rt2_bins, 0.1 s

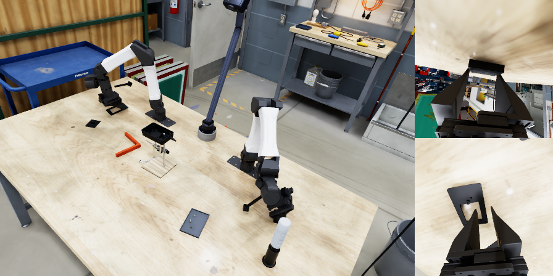R 187 -501 47, -13 5 -99, 14 99 3, 29. L 222 561 21, -33 65 -68, -90 -44 1, 57. Camera 1019 725 921, -65 -46 -60, -63 77 9

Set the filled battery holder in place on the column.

0 128 128 128 128 128 128 156 132 127 135 127 128 124 96
